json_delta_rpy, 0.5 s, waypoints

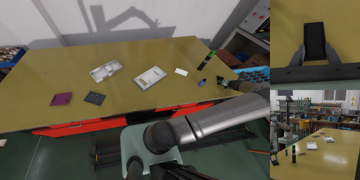R 368 -706 19, 63 -40 -67, -53 -85 0, 48. Base. Camera 2 139 644, 55 -9 -83, -16 -99 0

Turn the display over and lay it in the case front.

{"arm": {"position": {"x": 0.0, "y": 0.3, "z": -0.1}, "grip": 0.35}}
